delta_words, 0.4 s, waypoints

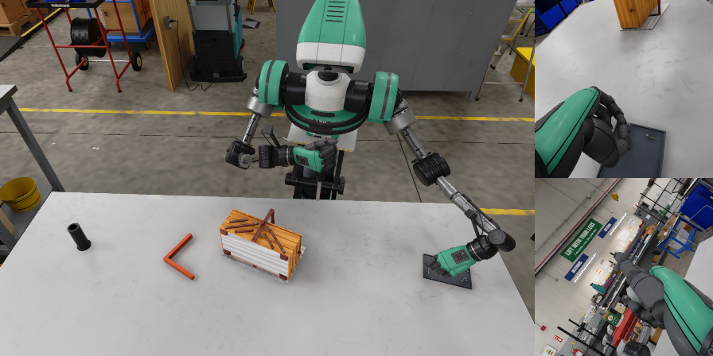R 201 624 806, 89 -22 40, 39 -11 -92, 0, tips 67 95 79, 21 33 70, 5 29 61, -11 28 57, -27 36 68. L 533 1014 654, -12 94 31, 94 0 34, 0, tips 18 -40 106, 19 -53 107, 6 -45 62, -10 -43 56, -22 -41 51. Base. Camera 1053, -1 69 73, 100 1 0

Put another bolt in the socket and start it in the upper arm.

R right 0 tipaway 0t497501500i500501495m500503498r500501498l500501497 L left 75 up 37 away 44 tipaway 14 ccw 5 tipleft 6t500495497i500505497m500501501r500500500l500500500 B500500500
